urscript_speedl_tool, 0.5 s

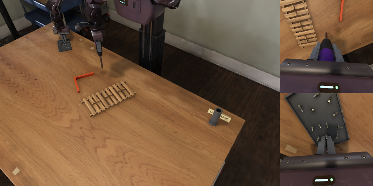R -581 949 1393, 0 100 7, -100 0 -2, 4. L -224 701 960, -1 100 0, -31 -1 95, 31. Base. Camera 964, 1 75 66, 100 -1 0

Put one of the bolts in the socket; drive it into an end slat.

speedl(in_tool([-0.001, 0.001, 0.000, 0.00, 0.00, 0.00]), a=5) # right
rq_move(255) # right
speedl(in_tool([0.000, 0.000, 0.000, 0.00, 0.00, 0.00]), a=5) # left
rq_move(255) # left
set_base([0.000, 0.000, 0.000])
